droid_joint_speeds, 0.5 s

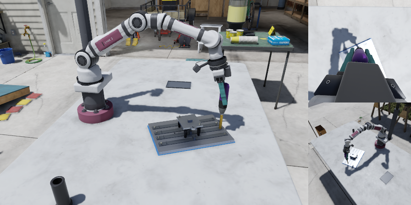R joints 5 53 56 -17 65 -18, 595 -54 915, 27 -2 -96, -9 -100 -1, 34. Camera 501 -946 1355, -19 87 -46, 98 20 -3

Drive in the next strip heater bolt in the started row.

[-0.01, -0.03, -0.04, -0.03, 0.09, -0.02, 0.71]
